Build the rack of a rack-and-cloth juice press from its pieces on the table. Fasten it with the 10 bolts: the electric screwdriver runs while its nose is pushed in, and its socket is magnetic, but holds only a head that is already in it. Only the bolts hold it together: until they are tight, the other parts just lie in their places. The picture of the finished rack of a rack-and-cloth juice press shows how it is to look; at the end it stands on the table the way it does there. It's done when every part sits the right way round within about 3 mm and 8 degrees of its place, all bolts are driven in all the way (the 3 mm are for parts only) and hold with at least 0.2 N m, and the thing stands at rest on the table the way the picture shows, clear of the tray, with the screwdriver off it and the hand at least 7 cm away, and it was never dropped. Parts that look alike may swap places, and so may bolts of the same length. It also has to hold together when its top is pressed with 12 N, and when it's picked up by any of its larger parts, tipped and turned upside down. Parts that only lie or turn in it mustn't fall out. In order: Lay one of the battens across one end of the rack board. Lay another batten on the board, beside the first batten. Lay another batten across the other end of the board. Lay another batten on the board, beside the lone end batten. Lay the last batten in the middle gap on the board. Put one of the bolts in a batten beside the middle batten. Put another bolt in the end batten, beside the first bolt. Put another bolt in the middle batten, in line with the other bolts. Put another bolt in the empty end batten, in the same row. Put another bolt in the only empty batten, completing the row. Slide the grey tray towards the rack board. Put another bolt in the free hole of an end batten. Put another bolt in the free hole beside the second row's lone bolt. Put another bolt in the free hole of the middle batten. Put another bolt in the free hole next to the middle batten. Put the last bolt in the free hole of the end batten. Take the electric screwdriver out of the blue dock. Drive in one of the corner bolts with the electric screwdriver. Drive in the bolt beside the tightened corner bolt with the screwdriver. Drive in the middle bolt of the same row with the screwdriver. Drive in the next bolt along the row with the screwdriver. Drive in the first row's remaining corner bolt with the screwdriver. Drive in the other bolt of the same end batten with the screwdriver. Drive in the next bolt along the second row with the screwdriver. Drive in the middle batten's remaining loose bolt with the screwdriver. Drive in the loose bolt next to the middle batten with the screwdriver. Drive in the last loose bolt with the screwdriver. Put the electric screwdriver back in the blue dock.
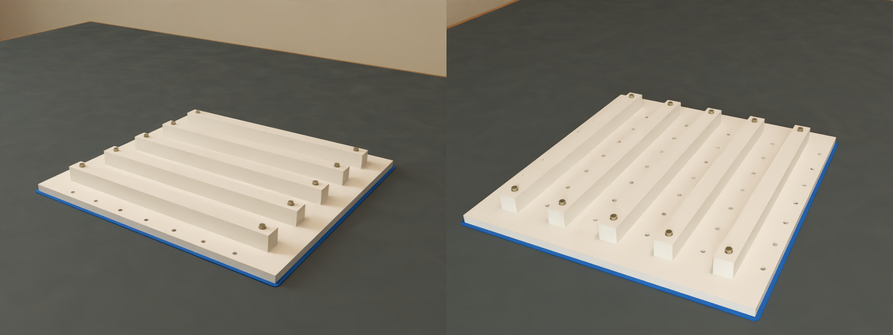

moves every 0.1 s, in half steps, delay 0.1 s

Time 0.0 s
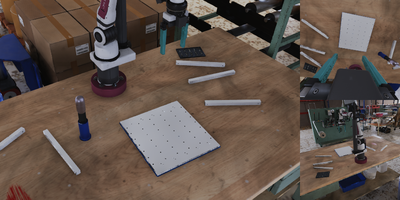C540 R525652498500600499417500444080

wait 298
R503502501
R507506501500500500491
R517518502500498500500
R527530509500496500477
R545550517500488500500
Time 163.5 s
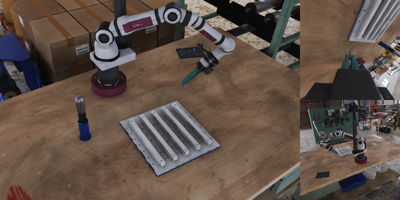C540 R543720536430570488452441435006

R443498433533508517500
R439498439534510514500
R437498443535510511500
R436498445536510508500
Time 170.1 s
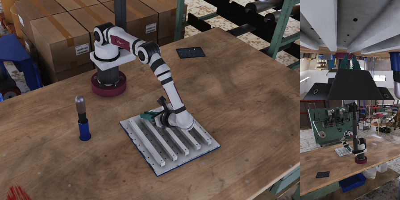C540 R500730496440549564426497433013

R518456547501492502500
R531466577504492503500
R537478598504494503503
R542488607500498500500
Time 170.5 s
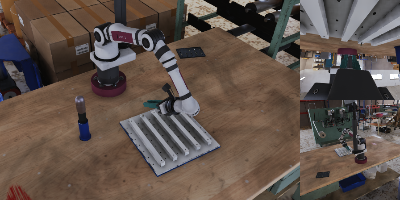C540 R504722508437548561430497429013

R543492609496504500500
R545494605494508497496
R544492603491512496500
R543492606491512496500
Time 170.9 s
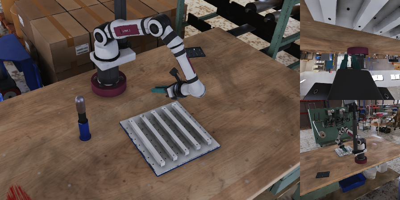C540 R512721529438551560429495430012

R543494609491514496500
R544498608490516494500
R544502608488518495500
R545504609488520495500
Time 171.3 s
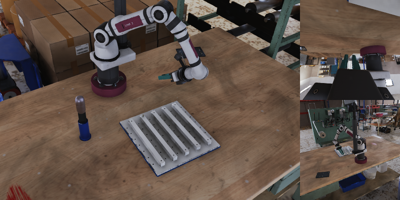C540 R521720551445558560423492437012

R546506611488522495500
R546508611488524495500
R547510608489526497500
R549510603491528496500
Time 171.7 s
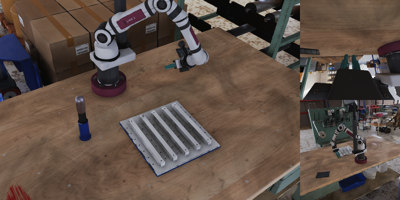C540 R530721573454565561415488449012

R549512603491530496500
R544512608492530497500
R545514609493532499500
R546516607493534499500
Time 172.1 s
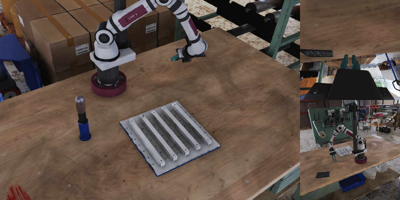C540 R539724595467570564407486467012

R547518604495534498500
R547514604496530497500
R544518594499522498500
R539528579501512497500
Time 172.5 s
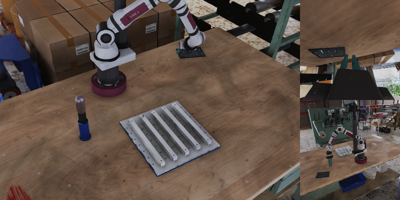C540 R548727616480573566402485487012

R528534555
R514532531
R504526512
R502518504
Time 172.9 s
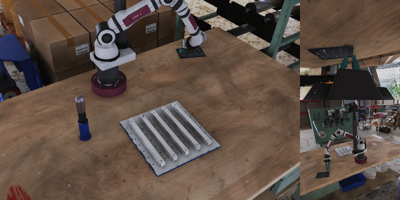C540 R552734626482573566402485490012

hold
hold
hold
hold
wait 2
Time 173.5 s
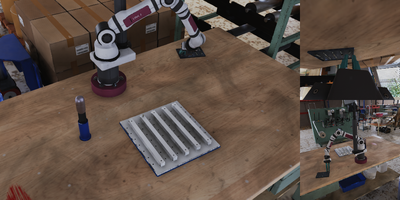C540 R553735626483572567401486490012

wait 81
R500504500
R502510504
R500516504498500501500
R500514504
R503510501500498500497
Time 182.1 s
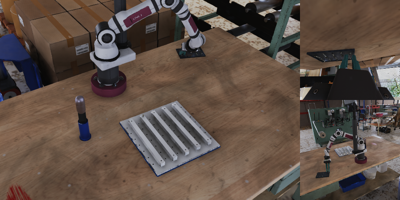C540 R553736627483572567402486490012

R504506500500490500500
R506504499500480500507
R507500501500474500500
R505500502502478495500
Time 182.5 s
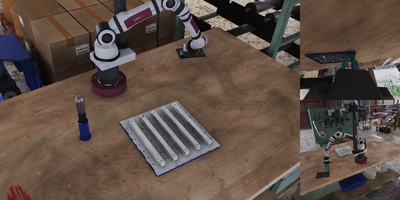C540 R553738627478573565403485483008

R504502503506488481500
R500504500507496474500
R499502498503500480500
hold
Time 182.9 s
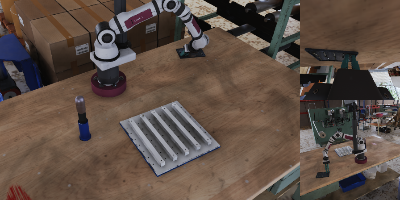C540 R554739627479573565404496473009

hold
hold
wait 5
R498500501
R497500504500500500491
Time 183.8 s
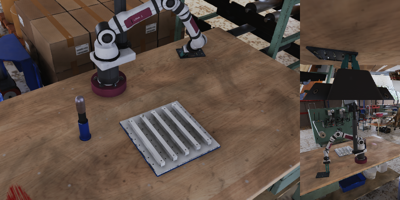C540 R554739627481574565404500473009

hold
hold
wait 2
R500498500
R500494500
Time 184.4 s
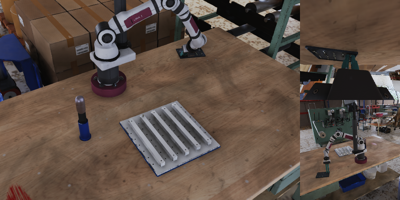C540 R554739627481574565404500473006

R500488500
R499484498
R499482498
R500484500
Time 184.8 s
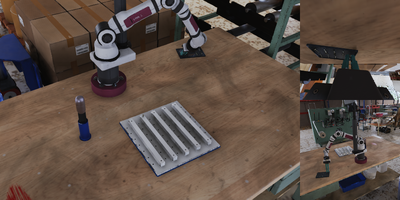C540 R554737627481574565404500473006

R500490500
hold
hold
hold
hold
